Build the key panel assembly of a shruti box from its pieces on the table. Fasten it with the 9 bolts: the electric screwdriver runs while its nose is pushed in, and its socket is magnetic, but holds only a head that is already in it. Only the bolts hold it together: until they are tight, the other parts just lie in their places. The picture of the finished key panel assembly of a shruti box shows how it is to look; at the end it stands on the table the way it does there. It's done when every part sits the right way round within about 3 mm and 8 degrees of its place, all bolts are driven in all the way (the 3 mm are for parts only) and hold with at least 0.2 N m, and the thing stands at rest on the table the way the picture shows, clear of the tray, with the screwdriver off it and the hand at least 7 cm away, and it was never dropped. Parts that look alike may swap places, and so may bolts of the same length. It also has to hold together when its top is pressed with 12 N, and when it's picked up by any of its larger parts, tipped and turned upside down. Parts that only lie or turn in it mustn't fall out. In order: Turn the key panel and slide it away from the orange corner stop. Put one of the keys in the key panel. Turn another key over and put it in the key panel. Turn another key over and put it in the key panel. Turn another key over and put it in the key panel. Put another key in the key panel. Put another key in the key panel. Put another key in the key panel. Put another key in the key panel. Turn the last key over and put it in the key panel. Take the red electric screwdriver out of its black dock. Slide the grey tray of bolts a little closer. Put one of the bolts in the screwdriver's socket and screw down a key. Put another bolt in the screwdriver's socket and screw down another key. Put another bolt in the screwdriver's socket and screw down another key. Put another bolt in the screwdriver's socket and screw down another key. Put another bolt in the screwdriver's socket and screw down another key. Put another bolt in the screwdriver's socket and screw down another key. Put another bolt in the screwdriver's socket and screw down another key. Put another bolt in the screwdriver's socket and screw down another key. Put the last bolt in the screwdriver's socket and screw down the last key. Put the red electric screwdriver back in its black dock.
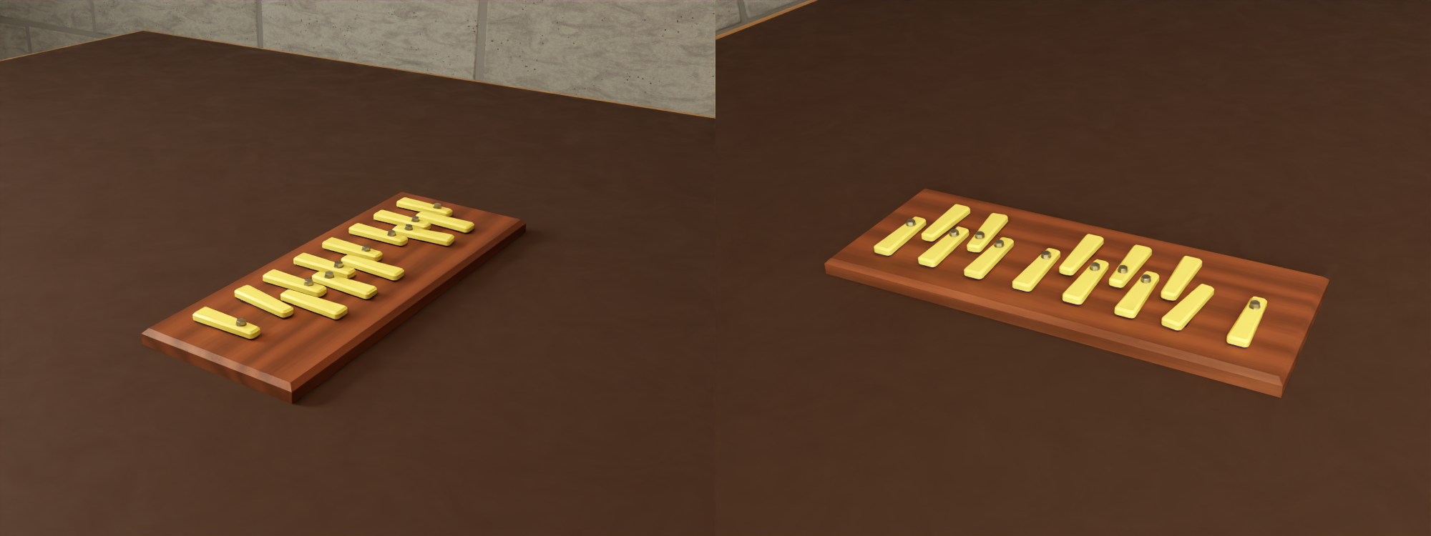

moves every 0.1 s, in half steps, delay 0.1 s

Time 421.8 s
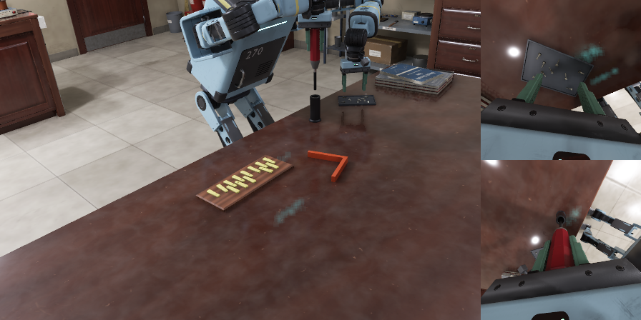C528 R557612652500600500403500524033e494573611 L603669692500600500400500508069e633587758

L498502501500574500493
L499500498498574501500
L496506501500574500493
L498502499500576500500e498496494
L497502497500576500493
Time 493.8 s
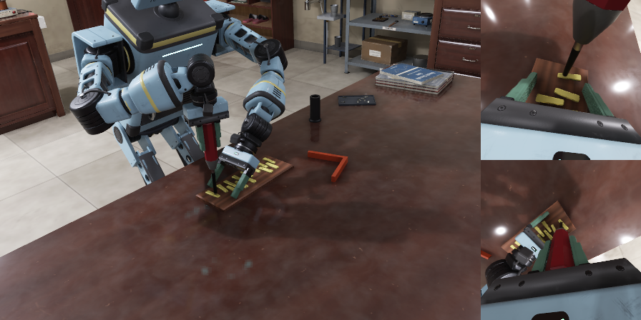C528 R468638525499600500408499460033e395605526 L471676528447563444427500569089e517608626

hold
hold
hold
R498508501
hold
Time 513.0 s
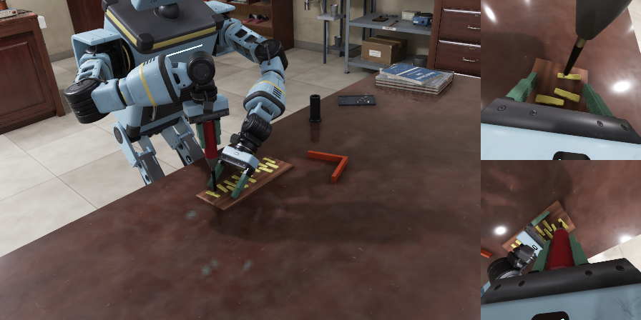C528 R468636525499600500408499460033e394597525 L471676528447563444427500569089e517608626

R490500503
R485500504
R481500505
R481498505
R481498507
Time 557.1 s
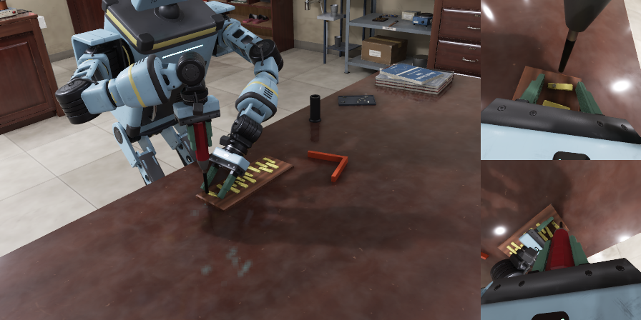C528 R463635521499600500408499460033e388596524 L464675526447564445428500569062e513607623

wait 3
L501500502500500500503
hold
L500500500
L500500500500500500495
hold
hold
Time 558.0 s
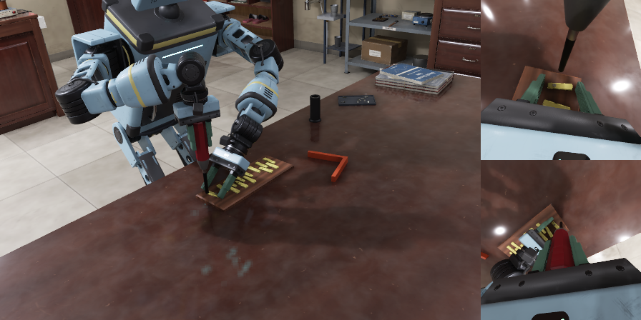C528 R463635521499600500408499460033e388596524 L464676526447564445428500569060e513607623

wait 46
L501500502
L501500502500500500496
hold
L501500502500500500496
hold
L500500500500500500496
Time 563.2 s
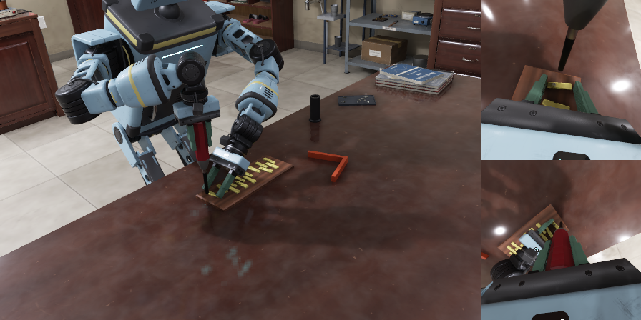C528 R463635521499600500408499460033e388596524 L464676526447564445428499569052e513607624

hold
L500500500500500500496
hold
hold
hold
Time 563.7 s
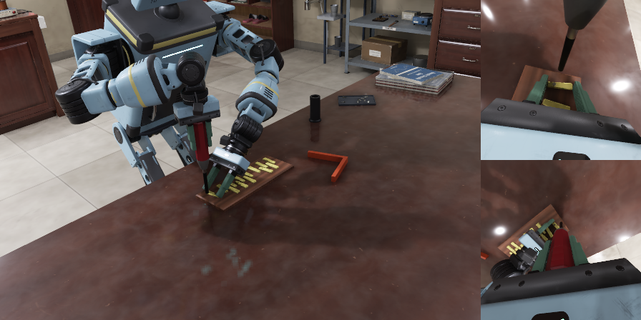C528 R463635521499600500408499460033e388596524 L464676526447564445428499569049e513607624

hold
hold
hold
hold
hold
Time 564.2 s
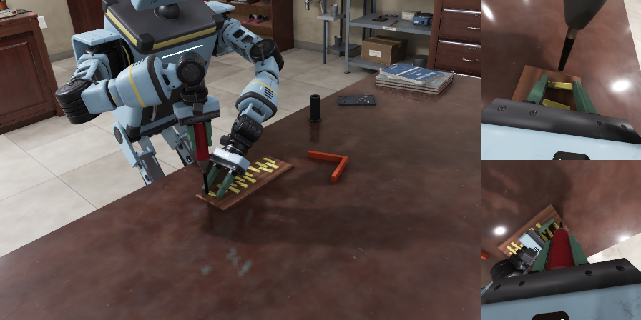C528 R463635521499600500408499460033e388596524 L464676526447564445428499569049e513607624

hold
hold
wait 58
L500498500500502500500
L501498502500504500500
L501500502500506500500
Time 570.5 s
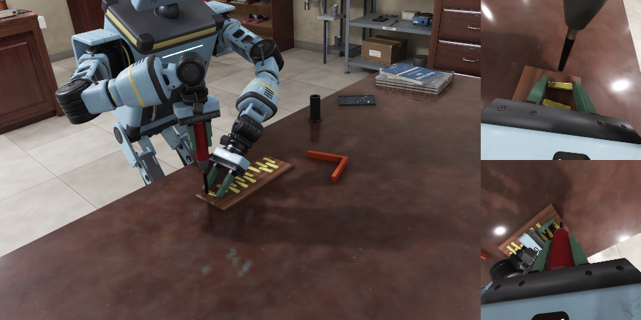C528 R463635521499600500408499460033e388596524 L464675526446564445428499570049e513607624

L498500501500508500500
L498498501500510500500
L501498502500508500500
L501500502500508500500
L501500502500508500500
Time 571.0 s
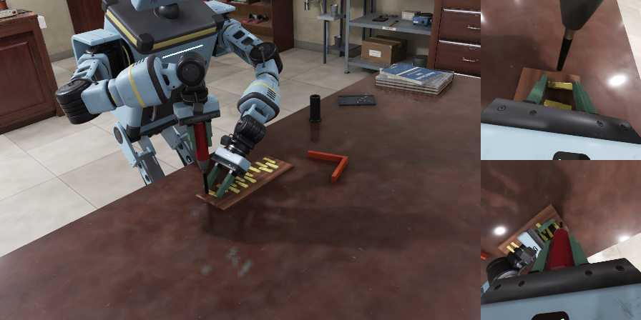C528 R463635521499600500408499460033e388596524 L465675527442564450434499575049e512609624

L498500501500506500500
L500500500
hold
L500500500
hold
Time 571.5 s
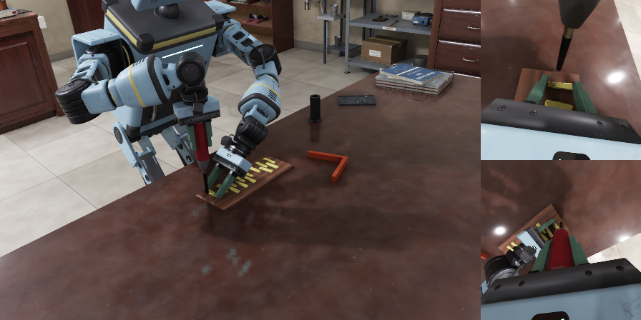C528 R463635521499600500408499460033e388596524 L465675527440564452437500578049e512611623

hold
hold
hold
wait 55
L501500502500500500515
hold
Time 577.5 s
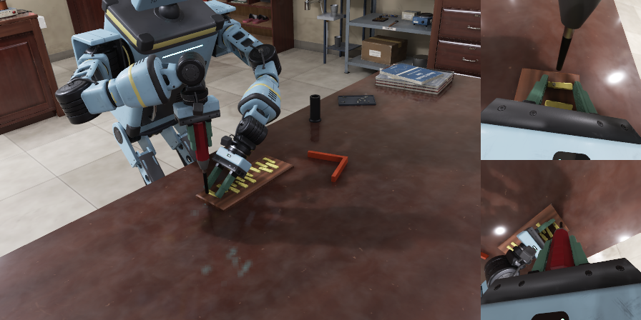C528 R463635521499600500408499460033e388596524 L465676527440564452437500577049e511611623

L500500500
hold
hold
L498498501
L500494500500500500505
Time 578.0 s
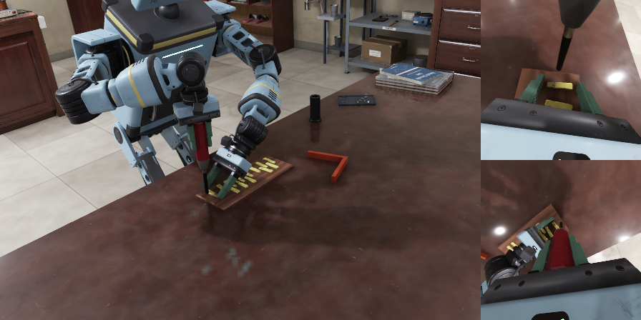C528 R463635521499600500408499460033e388596524 L465676527440564452437500577064e511611623

L507492502500498500500
L515492502500492500512
L522494504500488500500
L524498506500486500508
L524504506498488501500
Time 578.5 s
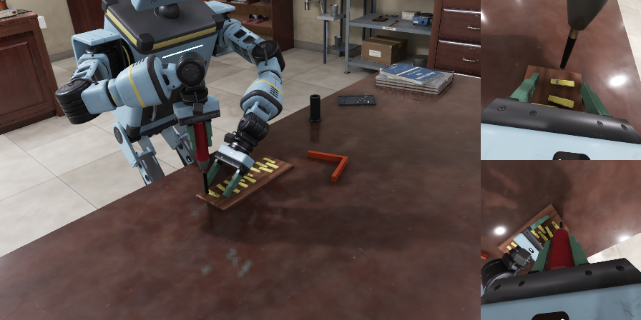C528 R463635521499600500408499460033e388596524 L468674527444564448432499573087e514608625

R503498503 L518508503498492501500
R507498504 L508510500500496500500
R512500507 L502510499
R515500510 L500508500
R518502512 L498506501500498500504
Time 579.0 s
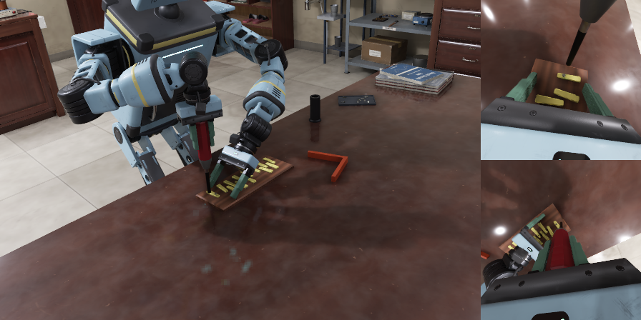C528 R465635522499600500408499460033e390596524 L471676528446564445428500569089e517608626

R518500512
R513500509 L500506500502500499497
R508500506
R505500503
R502498501 L499506502
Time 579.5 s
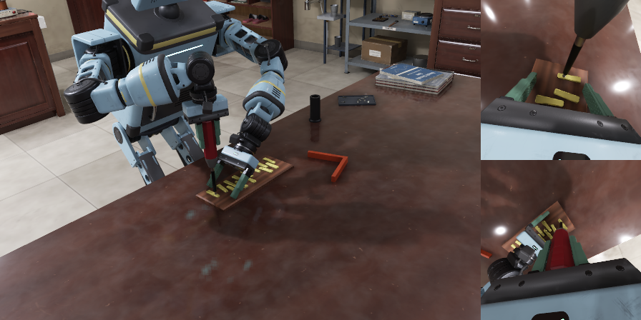C528 R468636525499600500408499460033e393597525 L471676528447564444427500569090e517608626

hold
hold
hold
hold
hold
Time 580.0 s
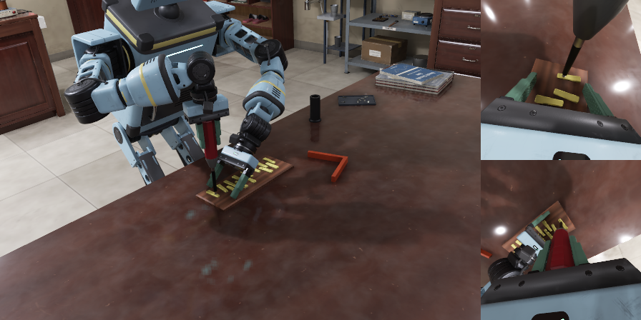C528 R468636525499600500408499460033e394597525 L471676528447564444427500569090e517608626

hold
hold
hold
hold
hold
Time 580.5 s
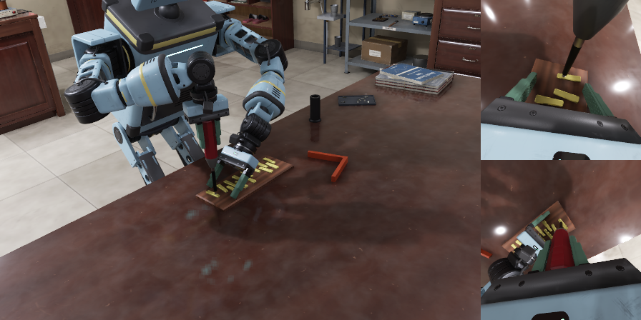C528 R468636525499600500408499460033e394597525 L471676528447564444427500569090e517608626

hold
hold
hold
hold
hold
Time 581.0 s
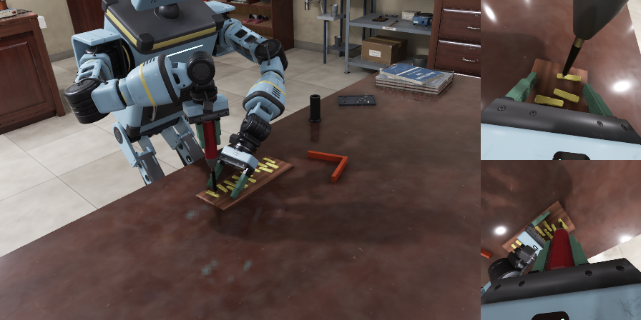C528 R468636525499600500408499460033e394597525 L471676528447564444427500569090e517608626

hold
hold
hold
hold
hold
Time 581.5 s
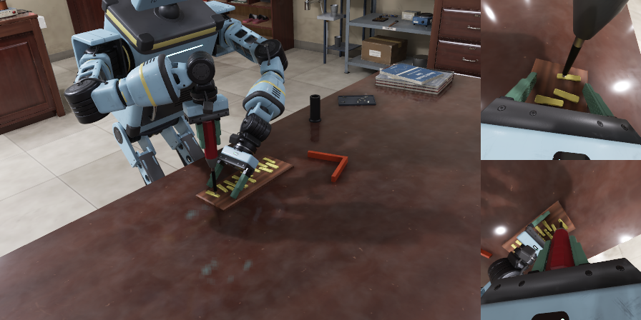C528 R468636525499600500408499460033e394597525 L471676528447564444427500569090e517608626

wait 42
R500502500
R500504500
R500506500
R500504500
R499504498
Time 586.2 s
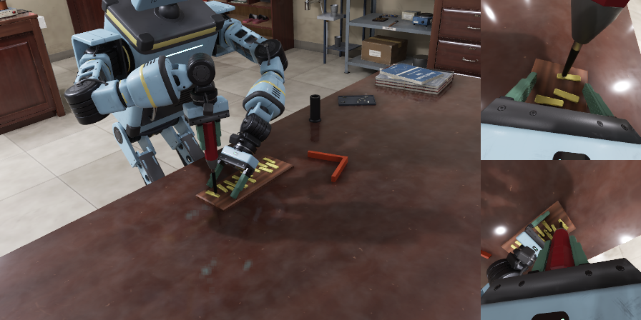C528 R468637525499600500408499460033e393597525 L471676528447564444427500569090e517608626

R501502498
R500502500
R500502500
R500502500
R500502500
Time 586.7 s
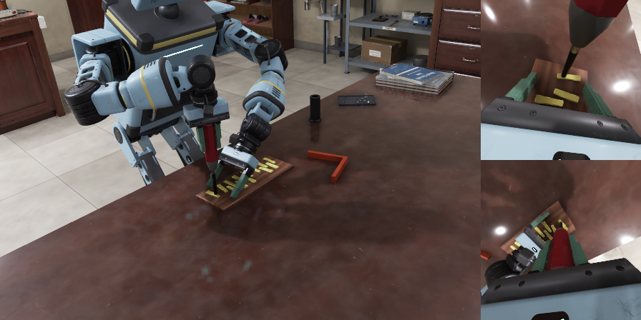C528 R468638525499600500408499460033e393598525 L471676528447564444427500569090e517608626

hold
hold
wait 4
Re504520501
Le495496497
hold
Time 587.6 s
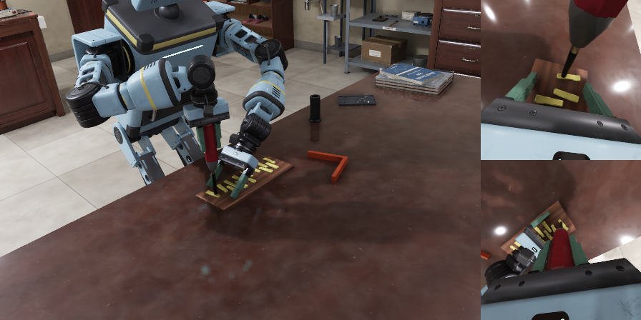C528 R468638525499600500408499460033e394600525 L471676528447564444427500569090e517608626

hold
hold
hold
hold
hold
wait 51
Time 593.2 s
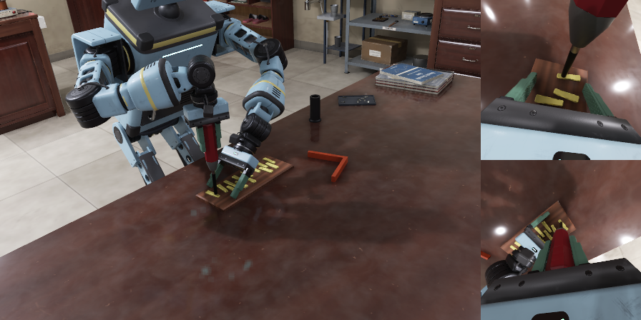C528 R468638525499600500408499460033e394600525 L471676528447564444427500569090e517607626

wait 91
L500504500
L498502501500500500496
L496496501499498502500
L494490500495496505494
L489490497490494509494
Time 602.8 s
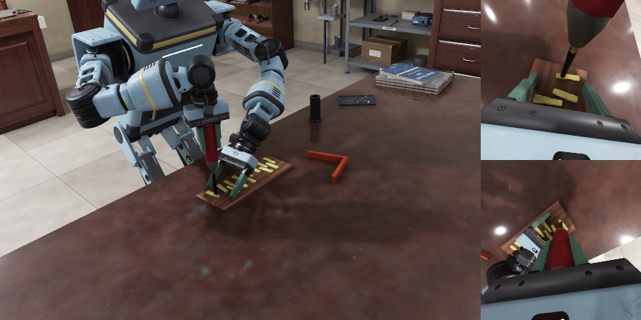C528 R468638525499600500408499460033e394600525 L470675528447562443427500568084e517607626

R500502500 L487494497488492510500
L482498497490492509494
L480500495492492508500
L482504495495494504494
L486504496498496501500
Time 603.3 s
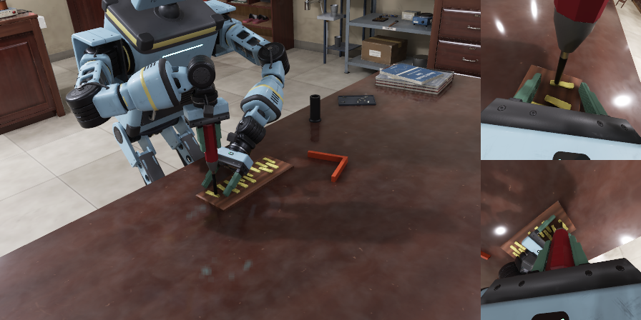C528 R468638525499600500408499460033e394600525 L466674527447553434422500563069e519611629

L491506496500496500494
L496506499
L498506501
hold
hold
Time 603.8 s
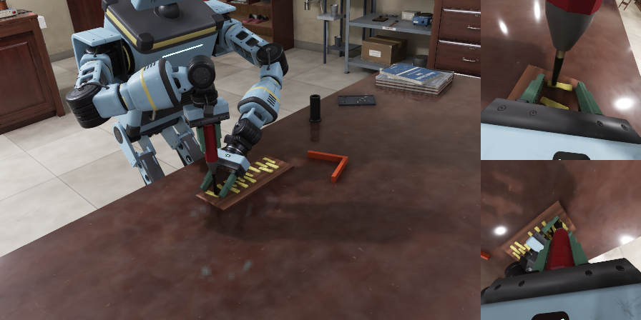C528 R468638525499600500408499460033e394600525 L465675526448553433421500561062e518612628

hold
L499500498500500500503
L499500498500500500503
L500500500500500500496
hold
hold
